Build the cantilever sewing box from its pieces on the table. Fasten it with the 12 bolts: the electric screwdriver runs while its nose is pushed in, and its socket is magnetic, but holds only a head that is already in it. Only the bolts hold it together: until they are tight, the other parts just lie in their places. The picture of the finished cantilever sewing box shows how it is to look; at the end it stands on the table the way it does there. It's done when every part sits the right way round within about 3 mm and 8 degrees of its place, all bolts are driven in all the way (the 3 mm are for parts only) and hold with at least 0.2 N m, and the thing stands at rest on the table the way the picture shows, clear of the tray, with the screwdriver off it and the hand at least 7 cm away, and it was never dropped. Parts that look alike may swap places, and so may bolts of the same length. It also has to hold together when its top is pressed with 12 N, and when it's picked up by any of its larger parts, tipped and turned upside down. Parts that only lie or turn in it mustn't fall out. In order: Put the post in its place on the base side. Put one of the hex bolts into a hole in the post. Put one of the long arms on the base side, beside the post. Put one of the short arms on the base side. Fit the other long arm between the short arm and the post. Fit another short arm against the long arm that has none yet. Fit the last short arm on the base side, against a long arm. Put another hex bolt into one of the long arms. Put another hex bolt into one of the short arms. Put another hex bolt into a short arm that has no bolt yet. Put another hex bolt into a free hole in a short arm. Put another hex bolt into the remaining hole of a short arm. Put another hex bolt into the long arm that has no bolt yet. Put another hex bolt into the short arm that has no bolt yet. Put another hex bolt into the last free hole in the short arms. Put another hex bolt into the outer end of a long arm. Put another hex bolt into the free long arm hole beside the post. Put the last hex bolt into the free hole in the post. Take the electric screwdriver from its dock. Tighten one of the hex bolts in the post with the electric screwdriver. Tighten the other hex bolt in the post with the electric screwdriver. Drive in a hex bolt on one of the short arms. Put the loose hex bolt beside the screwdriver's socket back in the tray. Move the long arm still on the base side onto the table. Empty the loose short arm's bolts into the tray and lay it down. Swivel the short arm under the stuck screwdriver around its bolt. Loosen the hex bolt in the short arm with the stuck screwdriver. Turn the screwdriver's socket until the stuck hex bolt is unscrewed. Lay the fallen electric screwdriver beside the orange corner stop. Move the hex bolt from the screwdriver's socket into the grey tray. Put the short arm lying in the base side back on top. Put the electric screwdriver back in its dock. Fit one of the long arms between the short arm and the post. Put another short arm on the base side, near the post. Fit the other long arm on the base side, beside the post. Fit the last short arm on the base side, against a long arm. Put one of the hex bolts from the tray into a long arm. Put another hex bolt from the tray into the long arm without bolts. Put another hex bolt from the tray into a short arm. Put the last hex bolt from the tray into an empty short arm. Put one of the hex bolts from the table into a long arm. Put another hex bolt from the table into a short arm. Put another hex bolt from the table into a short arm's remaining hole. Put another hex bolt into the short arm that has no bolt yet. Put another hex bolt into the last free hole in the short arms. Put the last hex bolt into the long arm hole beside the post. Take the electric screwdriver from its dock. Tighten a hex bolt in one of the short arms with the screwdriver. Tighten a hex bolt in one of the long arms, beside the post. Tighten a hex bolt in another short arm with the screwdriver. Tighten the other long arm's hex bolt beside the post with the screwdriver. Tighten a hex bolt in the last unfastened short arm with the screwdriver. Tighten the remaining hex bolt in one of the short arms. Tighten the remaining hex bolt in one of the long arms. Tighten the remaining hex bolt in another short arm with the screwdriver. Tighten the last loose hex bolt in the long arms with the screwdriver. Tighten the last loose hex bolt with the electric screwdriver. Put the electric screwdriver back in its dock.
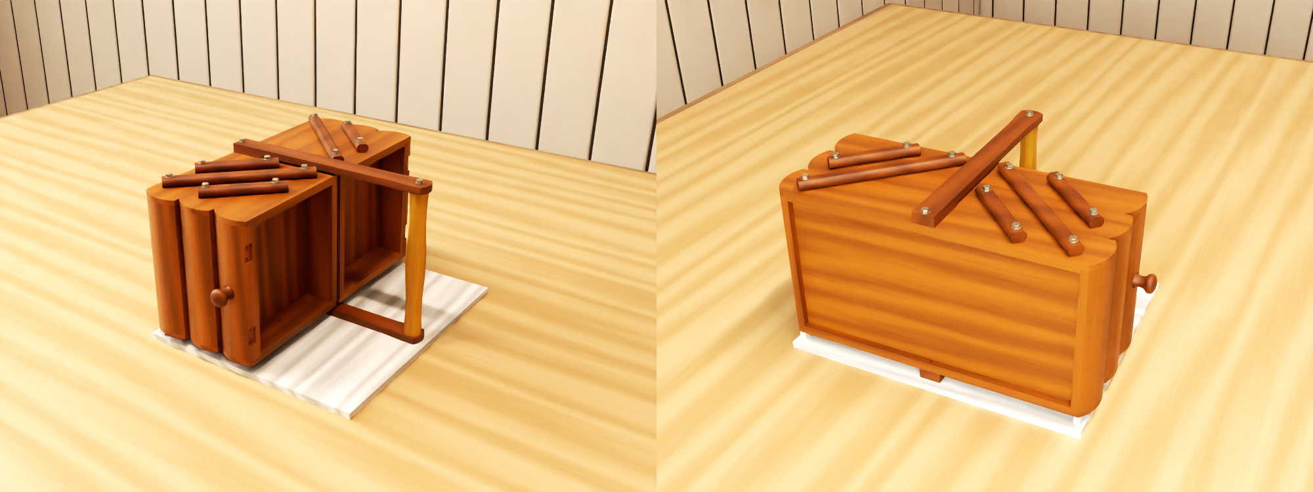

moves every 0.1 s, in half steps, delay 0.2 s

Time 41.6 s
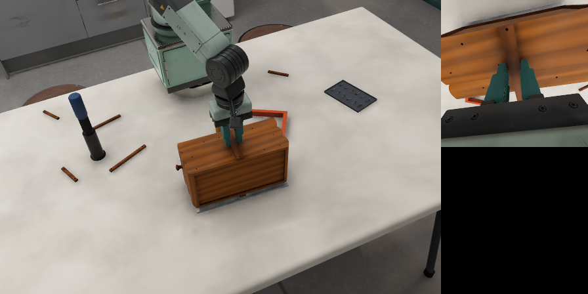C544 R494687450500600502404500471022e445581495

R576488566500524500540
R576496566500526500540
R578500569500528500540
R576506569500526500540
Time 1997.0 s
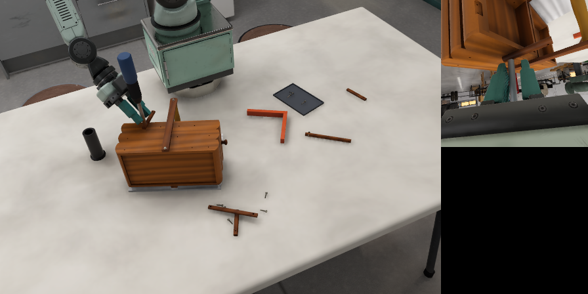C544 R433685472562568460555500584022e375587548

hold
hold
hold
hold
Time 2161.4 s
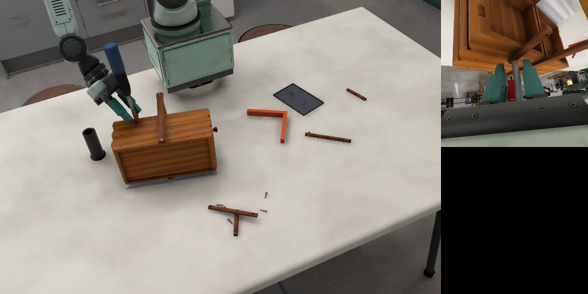C544 R425685475559573465552500586028e380580547

hold
hold
hold
hold
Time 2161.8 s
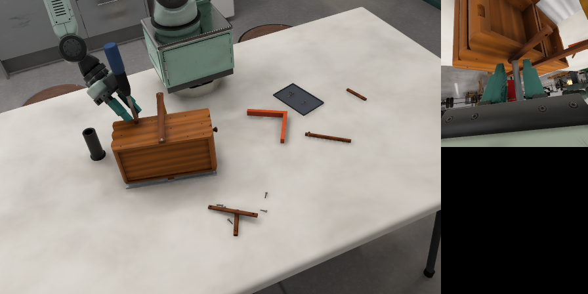C544 R425685475559573465552500586028e380580547

hold
hold
hold
hold
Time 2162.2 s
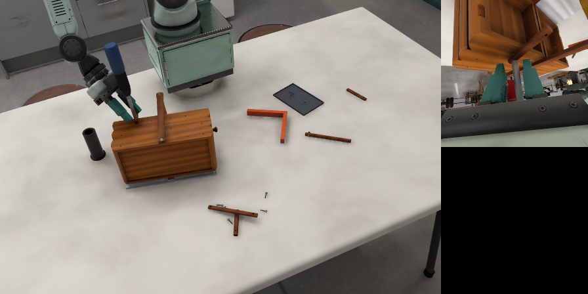C544 R425685475559573465552500586028e380580547

hold
hold
hold
hold
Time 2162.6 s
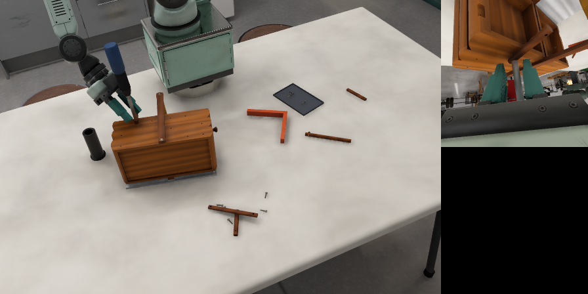C544 R425685475559573465552500586028e380580547

hold
hold
hold
hold
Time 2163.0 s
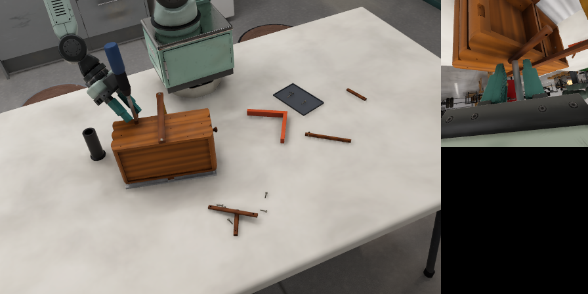C544 R425685475559573465552500586028e380580547

hold
hold
hold
hold
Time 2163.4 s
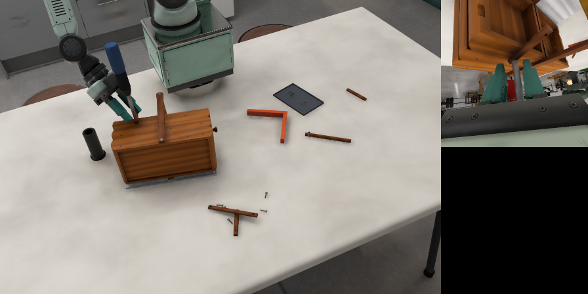C544 R425685475559573465552500586028e380580547

R499500501499500499500
R498500504495500494500
R497500506490500490472
hold
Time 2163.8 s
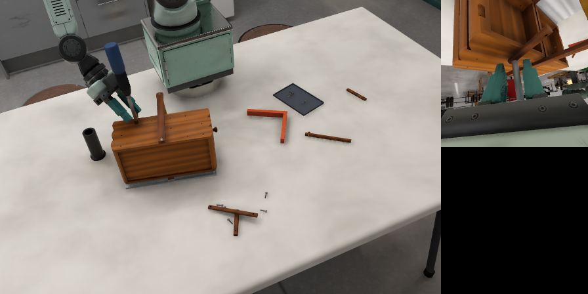C544 R425685475560571463552501586028e379581548

hold
hold
R500498500500498500500
R500498500499484501500
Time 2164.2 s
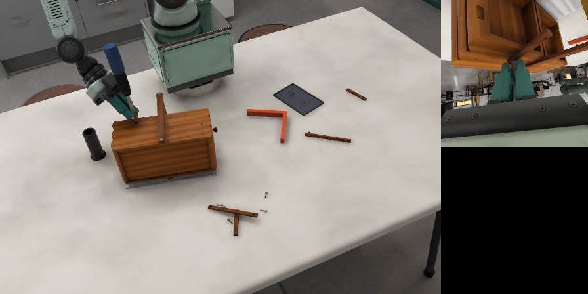C544 R425685476562568461552501586010e376584551

R499498499499470501500
R499498499500466500500
R499498499500466500500
R499500499500464500500
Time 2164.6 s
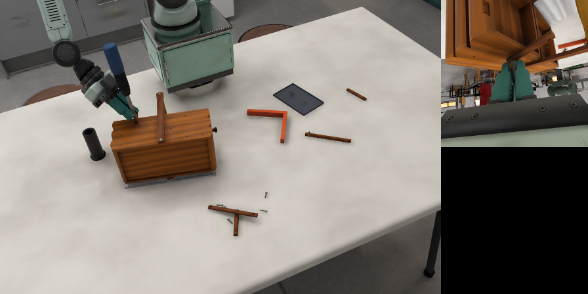C544 R425685476568568473535502594010e377585546

R499500499500466500500
R499500496499466501500
R499500496499464501500
R499500496499466501500
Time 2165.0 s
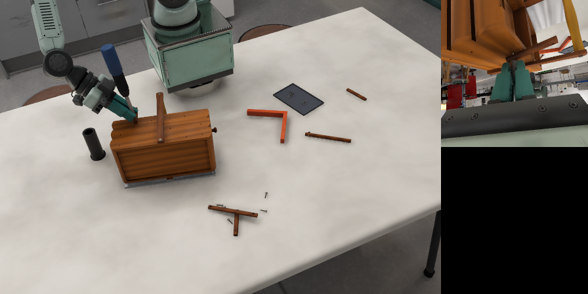C544 R425685476573568493508502600010e379588537

R499500496499468501500
R500500494497468500500
R500498494499466501500
R500500494499466501500
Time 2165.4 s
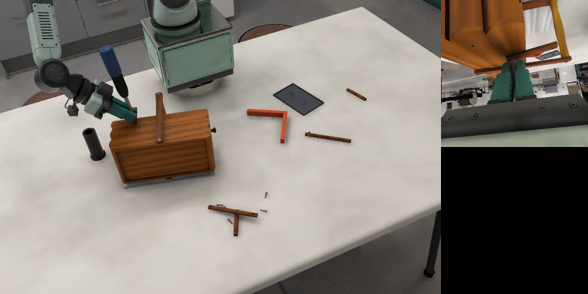C544 R425685476573567513482502598010e380591529

R500498494499466501500
R502498496497466500500
R502500496497464500500
R502500496500464500500
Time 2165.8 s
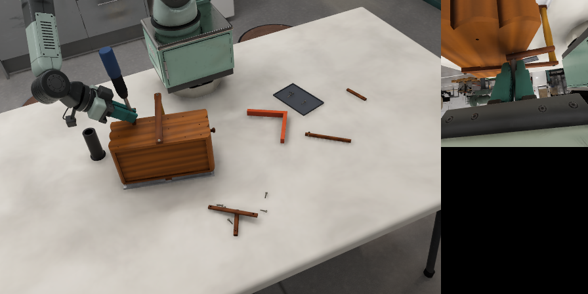C544 R425685475567568531457502590010e383595521

R503500494499468499500
R503500494497466500500
R504500496497466500500
R504500496497466500500
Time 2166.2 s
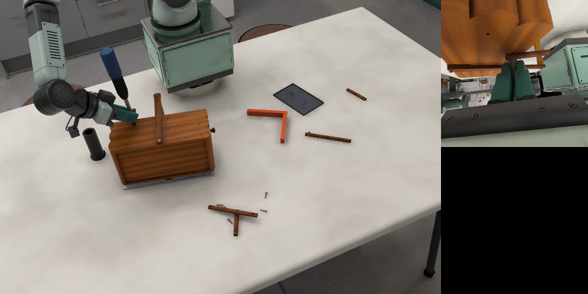C544 R425685475556567548434501575010e387599513

R504500496497466500500
R504500496497466497500
R506500497497466497500
R507500496497466500500
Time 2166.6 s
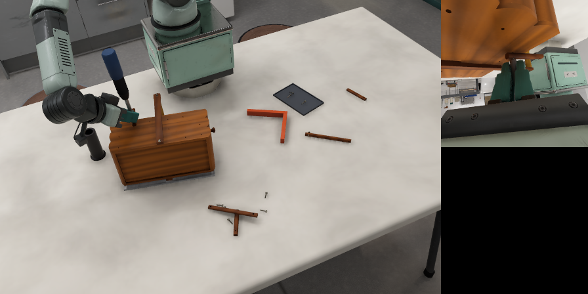C544 R425685475543568560418501558010e391600508

R507500496497464500500
R507500496497466497500
R506500497500468497500
R507500499500482497500
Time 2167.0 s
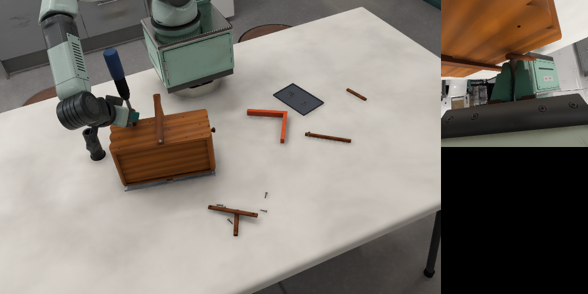C544 R425685475523568569405501531010e398602502

R507500499499494499518
hold
hold
R500500500
